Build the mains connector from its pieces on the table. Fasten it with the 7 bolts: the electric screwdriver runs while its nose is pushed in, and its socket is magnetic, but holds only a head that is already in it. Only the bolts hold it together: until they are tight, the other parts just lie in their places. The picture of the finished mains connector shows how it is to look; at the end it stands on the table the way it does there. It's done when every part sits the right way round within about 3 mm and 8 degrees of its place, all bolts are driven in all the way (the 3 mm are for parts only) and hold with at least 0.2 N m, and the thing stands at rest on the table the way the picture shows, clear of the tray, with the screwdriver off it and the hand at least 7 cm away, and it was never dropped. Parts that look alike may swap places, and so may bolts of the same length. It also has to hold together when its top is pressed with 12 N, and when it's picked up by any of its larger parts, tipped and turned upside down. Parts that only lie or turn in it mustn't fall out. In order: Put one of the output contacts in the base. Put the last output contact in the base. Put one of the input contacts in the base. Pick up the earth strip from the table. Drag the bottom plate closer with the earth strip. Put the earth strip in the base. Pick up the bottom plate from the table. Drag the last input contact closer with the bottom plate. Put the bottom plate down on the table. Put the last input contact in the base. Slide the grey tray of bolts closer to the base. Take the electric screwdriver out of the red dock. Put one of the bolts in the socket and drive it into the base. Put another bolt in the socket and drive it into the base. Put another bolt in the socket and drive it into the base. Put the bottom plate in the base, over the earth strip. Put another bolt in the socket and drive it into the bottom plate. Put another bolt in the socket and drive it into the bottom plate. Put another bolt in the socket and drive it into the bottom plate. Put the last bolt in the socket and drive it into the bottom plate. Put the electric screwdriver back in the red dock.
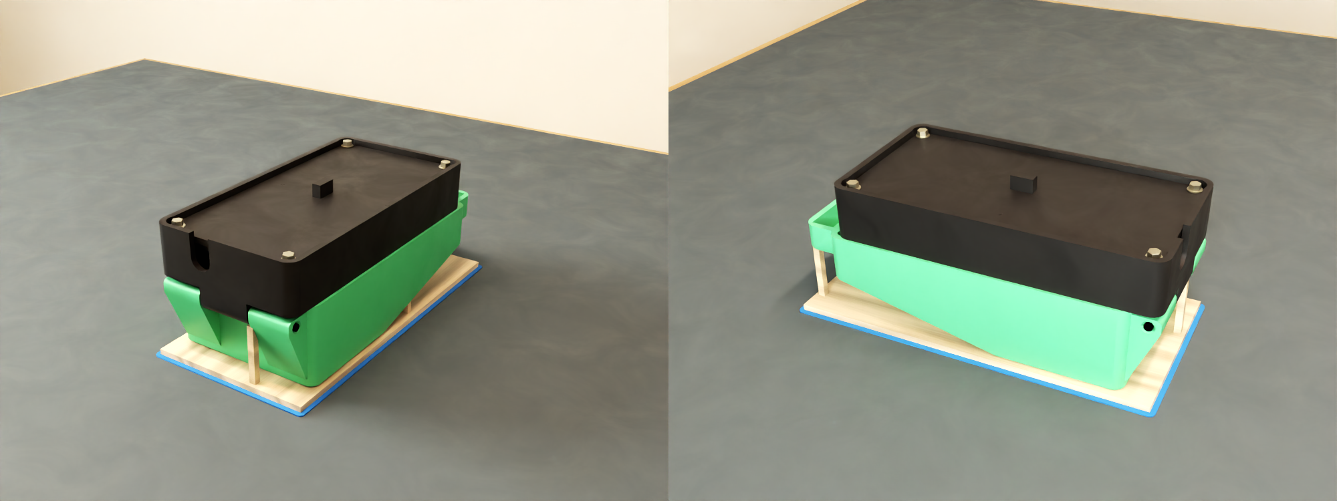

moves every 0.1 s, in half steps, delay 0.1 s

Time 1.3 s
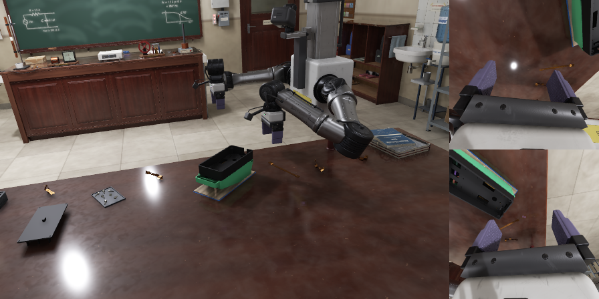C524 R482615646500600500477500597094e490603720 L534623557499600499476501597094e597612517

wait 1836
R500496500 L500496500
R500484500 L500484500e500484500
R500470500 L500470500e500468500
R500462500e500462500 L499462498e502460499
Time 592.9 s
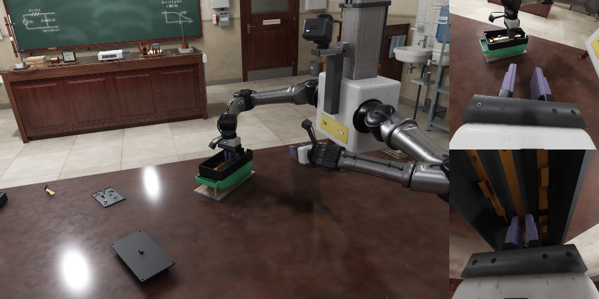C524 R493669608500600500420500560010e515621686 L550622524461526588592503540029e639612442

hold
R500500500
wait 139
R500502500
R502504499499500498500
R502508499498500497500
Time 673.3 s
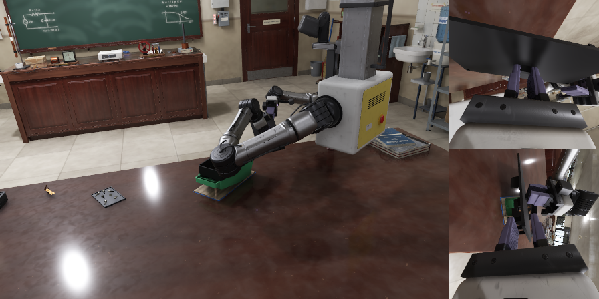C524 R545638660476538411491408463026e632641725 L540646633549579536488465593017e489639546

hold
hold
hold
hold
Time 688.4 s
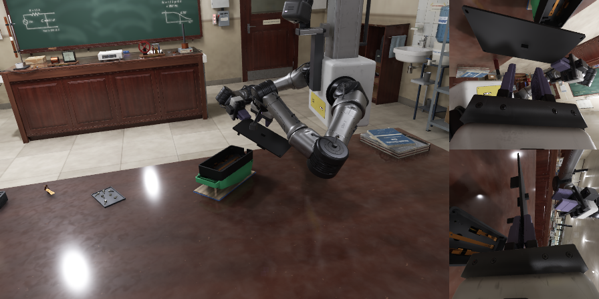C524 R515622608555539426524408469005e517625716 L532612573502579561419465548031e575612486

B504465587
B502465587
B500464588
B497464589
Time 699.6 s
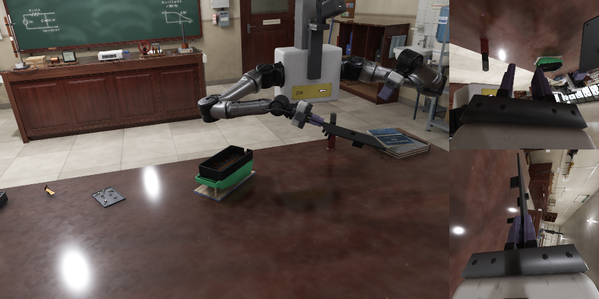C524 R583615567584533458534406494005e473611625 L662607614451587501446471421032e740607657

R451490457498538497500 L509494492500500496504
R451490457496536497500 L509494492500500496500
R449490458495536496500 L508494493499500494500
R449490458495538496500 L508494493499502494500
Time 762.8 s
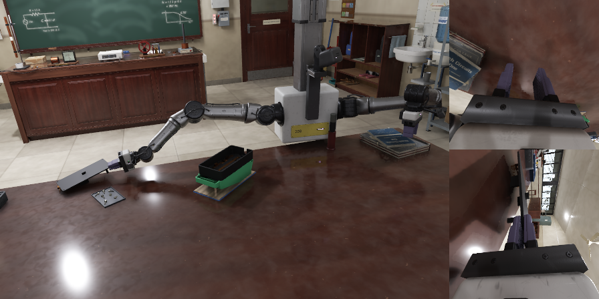C524 R345676624406517472486402488005e449630676 L688644595501600499432500427039e738624654

R502500503501504497500
R507500501501506497500
R511500496501510497500
R516500491502510499500
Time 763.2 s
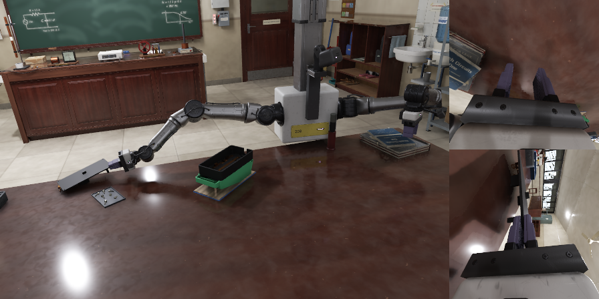C524 R346676624405518476484402489005e450629676 L688645595501600499432500427039e738624654

R516500488502510499500
R516500488501510497500
R516500488499510498500
R516502488500508500500
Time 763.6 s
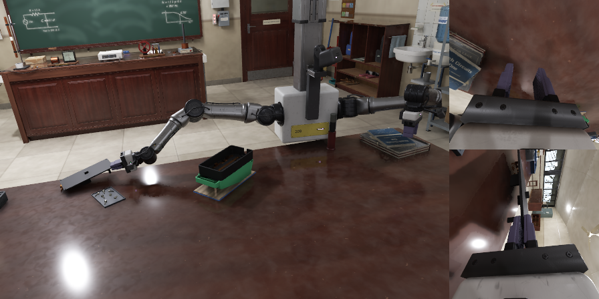C524 R349676622403518483484402490005e450628675 L688645595501600499432500427039e738624654

R516502488502508499500
R516500488501508497500
R516500488501510497500
R516502488501510497500
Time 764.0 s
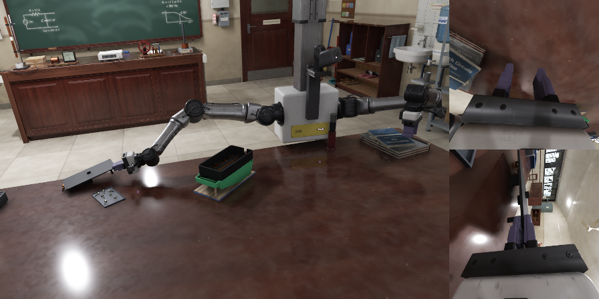C524 R352676620402518489483402491005e450629675 L688645595501600499432500427039e738624654

R518502488499510498500
R523502487499510498500
R527502487502510499500
R530502488502510499500
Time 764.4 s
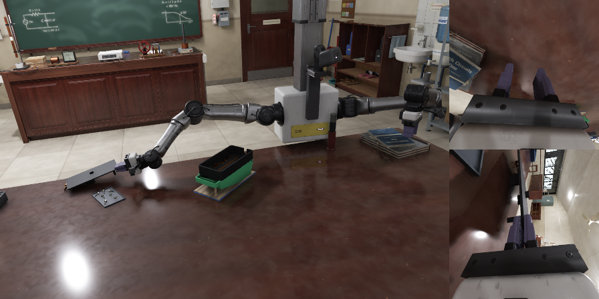C524 R356676617402518497482402493005e450630674 L688645595501600499432500427039e738624654

R533500489499510498500
R535500492499510498500
R535500497501508497500
R533500498501506497500
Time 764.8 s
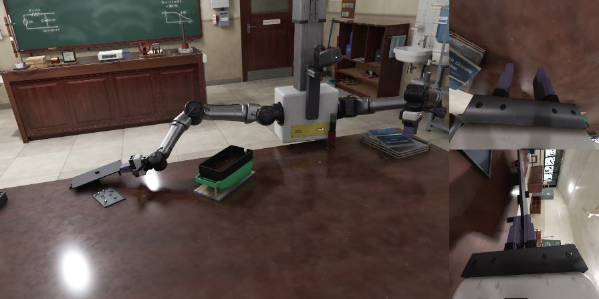C524 R363676615402518505482402494005e450630673 L688645595501600499432500427039e738624654

R534500499501506497500
R534500504
R535500506499502498500
R533502509
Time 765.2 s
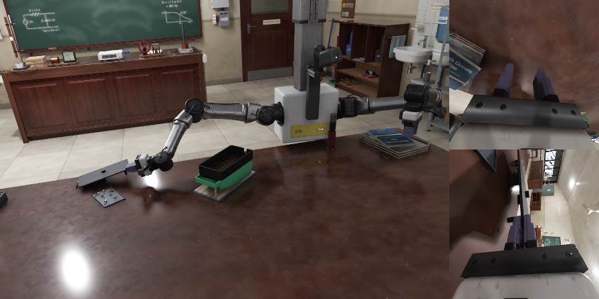C524 R370676615402518508482402494005e450628674 L688645595501600499432500427039e738624654

R534502511
R534502511
R531500510
R523500508
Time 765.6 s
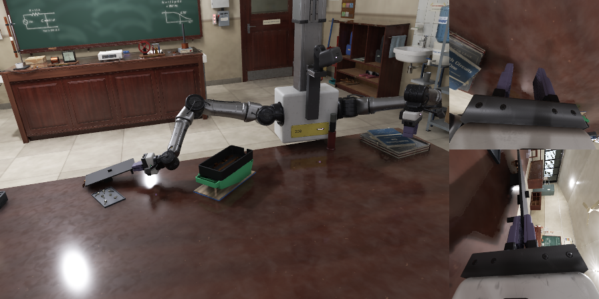C524 R378676618402518508482402495005e451622676 L688645595501600499432500427039e738624654

R515500506
hold
R503502501
hold
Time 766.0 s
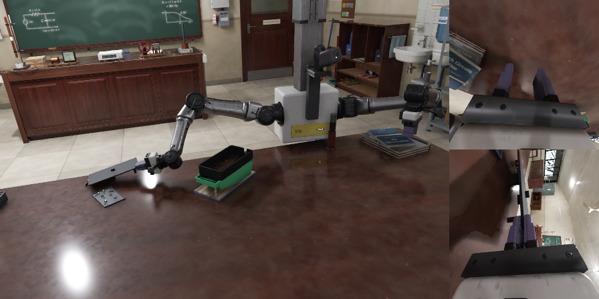C524 R380676618402518508481402495005e451621677 L688645595501600499432500427039e738624654

hold
hold
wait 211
R502500499
R506500499502502499500
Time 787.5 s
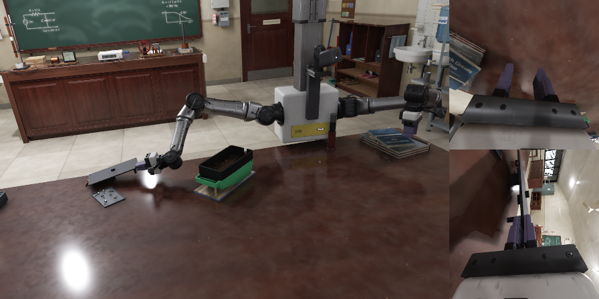C524 R380676618402518508482402495005e451621677 L688645595501600499432500427039e738624654

R512500498502504499500
R517500497501504497500
R520500498501504497500
R521500497501506497500
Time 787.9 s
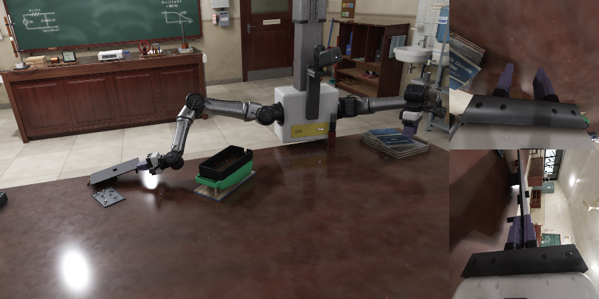C524 R383676618402518510481402495005e451621677 L688645595501600499432500427039e738624654

R522500499
R524500502502504499500
R528500505
R532502507
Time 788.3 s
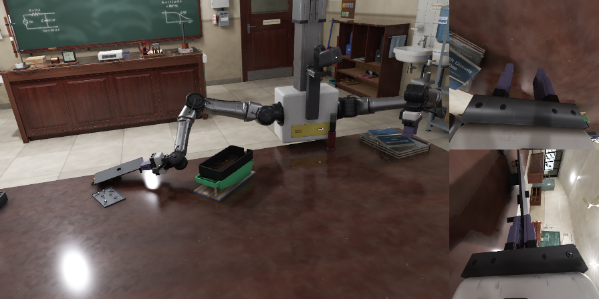C524 R388676618403518514481402494005e451621677 L688645595501600499432500427039e738624654

R532502507
R533500509
R530496508500500496500
R526492506501502493500
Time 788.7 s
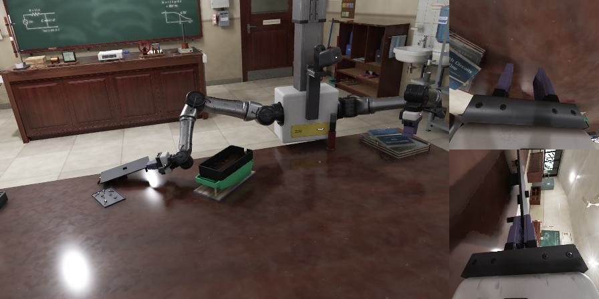C524 R395676620403518514481402494005e452619677 L688645595501600499432500427039e738624654

R523488503502502492500
R523484503503502489500
R521482504503502489500
R520484503503502489500
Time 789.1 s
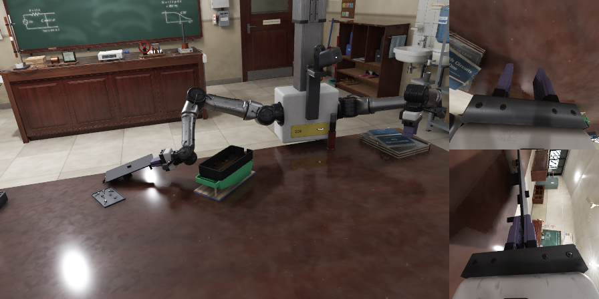C524 R400672621404524515475404493005e453614680 L688645595501600499432500427039e738624654

R520484503501502490500
R521482504501500490500
R521482504504500491500
R521484504504500491500
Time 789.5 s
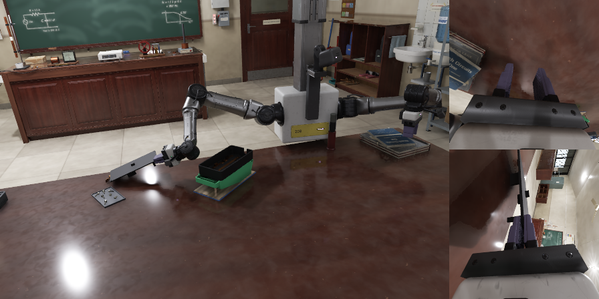C524 R404669621406530516468405491005e454610682 L688645595501600499432500427039e738624654

R521486504501500490500
R521484504501500490500
R522484506501500490500
R524486507502502492500
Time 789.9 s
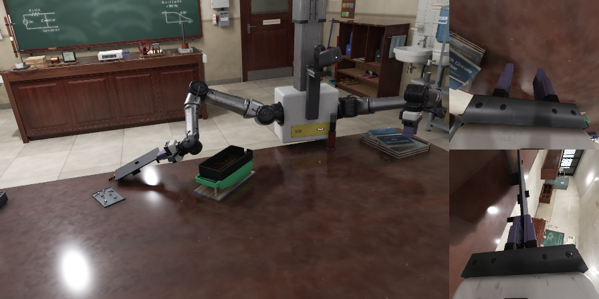C524 R408665623408536516463408490005e456606685 L688645595501600499432500427039e738624654

R527488508502502492500
R530490508503500494500
R533492509502500495500
R533492509502500495500
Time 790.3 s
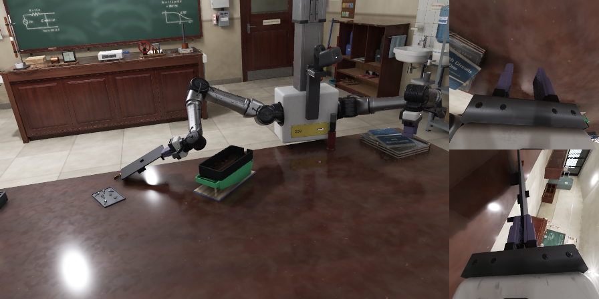C524 R414663624409539517459409489005e457604687 L688645595501600499432500427039e738624654

R533492509502500495500
R535494510
R537498509501500497500
R537500509e505488502
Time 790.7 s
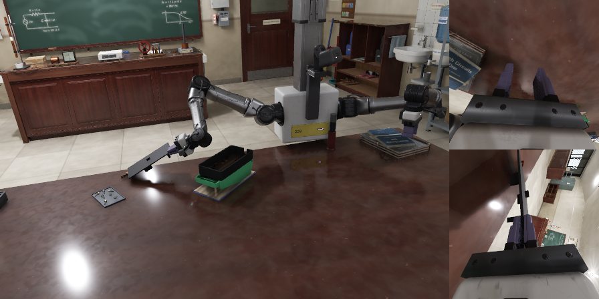C524 R421662626410541517457410488005e458602689 L688645595501600499432500427039e738624654

R537500509
R537500509501502497500
R537500509
R538500511
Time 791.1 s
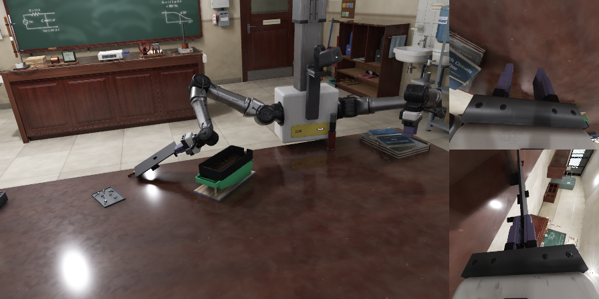C524 R429662628411541518457411488005e459600689 L688645595501600499432500427039e738624654

R538500511
R537500509
R533500509
R529502507e507490496
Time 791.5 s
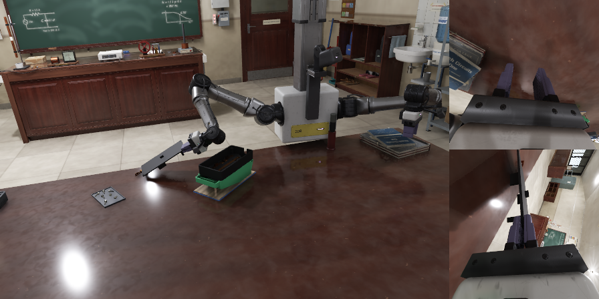C524 R438661630411541518457411488005e459600689 L688645595501600499432500427039e738624654

R524500505e509482492
R518500504e509482492
R511498503e510480494
R504496500e512480493
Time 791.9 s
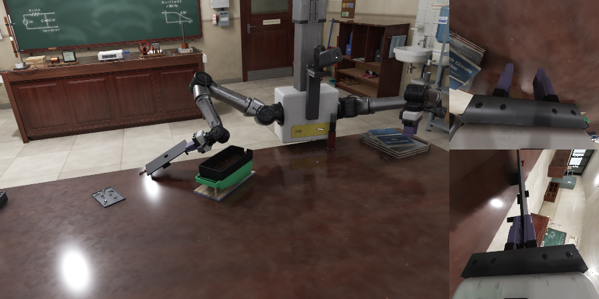C524 R441661631411541518456411488005e461596687 L688645595501600499432500427039e738625654

R500486500e519470496
R497476499499500498500
R495460498e520468512
R495444498
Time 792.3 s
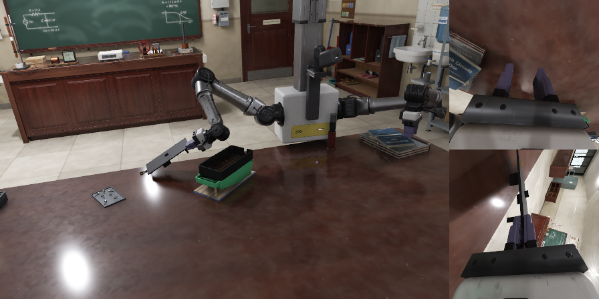C524 R441658631412543518455412488005e464592687 L688644595501600499432500427039e738625654

R495432498500500504500
R495428498e520478532
R495436498
R496452500e508492523
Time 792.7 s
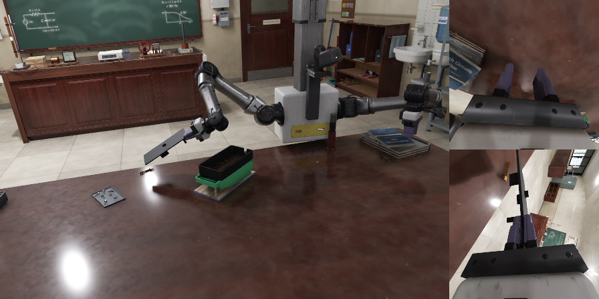C524 R440643631411542518455411488005e469585694 L688645595501600499432500427039e738625654

R497472499
R499488498
hold
hold
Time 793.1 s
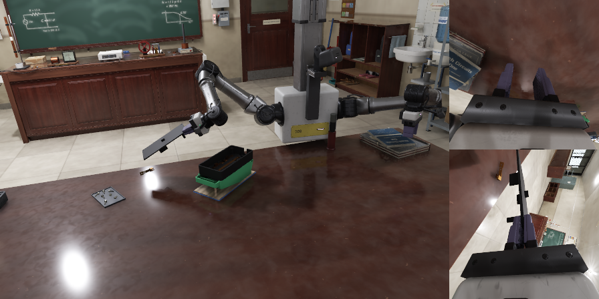C524 R440639631411542518456411488005e470585696 L688645595501600499432500427039e738625654

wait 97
R500496500 L500498500
R500490500 L500492500
R500480500e500480500 L500480500e500480500
R500468500e499466498 L500470500e500466500
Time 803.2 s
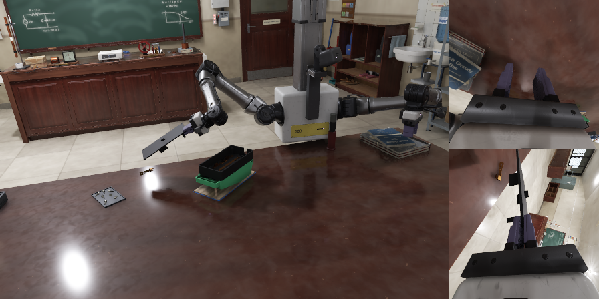C524 R440639631411542518456411488005e470584696 L688644595501600499432500427039e738624654

R500460500e499454498 L499460498e500456500
R499454498e499450498 L499454498e500452500
R498442501e499442498 L500444500e500444500
R500436500e497434499 L500438500e500436500
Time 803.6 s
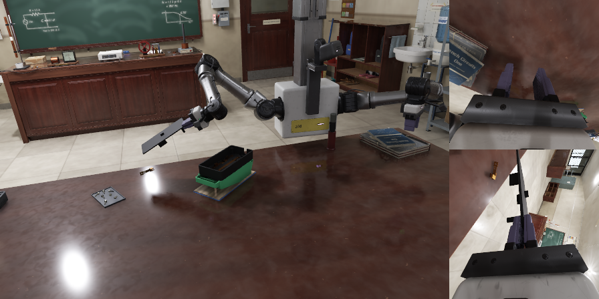C524 R440629631411542518456411488005e470573696 L688634595501600499432500427039e738613654

R500432500e496428497 L500432500e502430499
R500428500e491420496 L500428500e503426498
R500424500e485414494 L498426501e505424497
R500424500e480408493 L498426501e506422494
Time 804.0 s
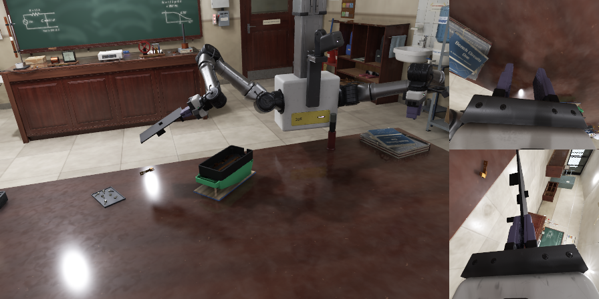C524 R440616631411542518456411488005e472563697 L688621595501600499432500427039e737601654

R498424501e474404490 L500426500e509422492
R498426501e466402489 L500430500e511426491
R499432503e460402486 L500434500e515428489
R499438503e454402484 L500440500e516432488
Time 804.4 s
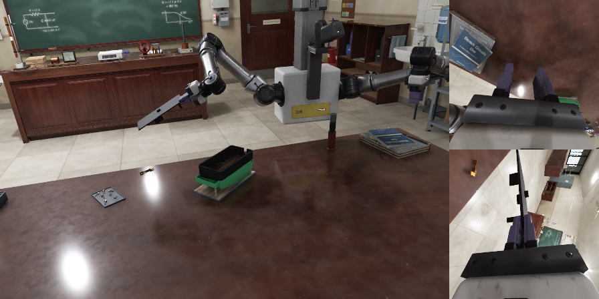C524 R440599630411542519456411488005e476547698 L688604595501600499432500427039e736583655

R499446503e452406483 L500448500e518440488
R499454503e449412483 L500458500e520448487
R499464503e448420481 L500466500e520456487
R501474502e449432483 L500476500e520468487
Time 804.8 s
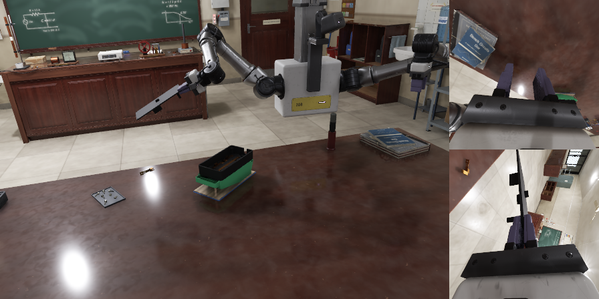C524 R440589631411542519456411488005e476539698 L688594595501600499432500427039e735575655

R501486502e452448483 L500488500e518480488
Re457462485 Le515490489
Re468474488 Le512494493
Re477482492
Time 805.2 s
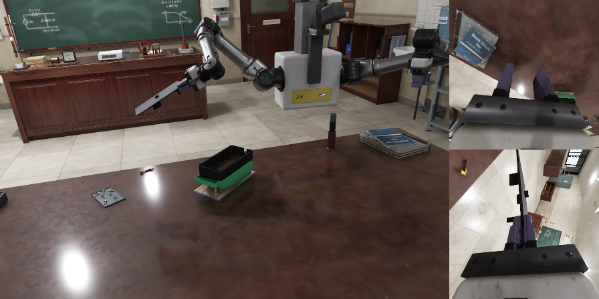C524 R440585631411542518456411488005e472533697 L688591595501600499432500427039e737571655

Le503500496
hold
hold
hold
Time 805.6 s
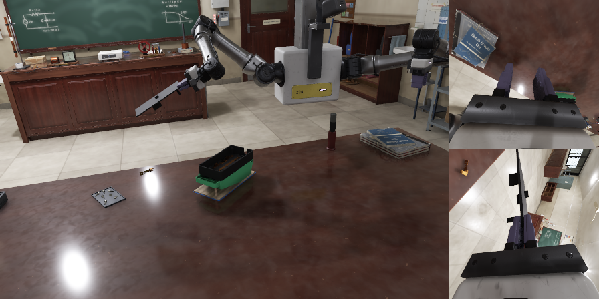C524 R440586631411542518455411488005e469531696 L688591595501600499432500427039e738571654

hold
hold
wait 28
B499500502
B497499507
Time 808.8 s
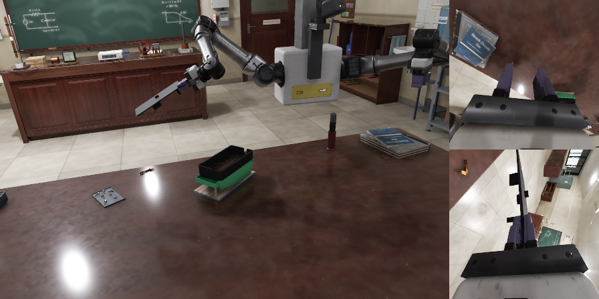C524 R440586631411542518456411488005e470531696 L688591595501600499432500427039e738571654

B493499516
R498498501 B488499526
B483498535
B478498543
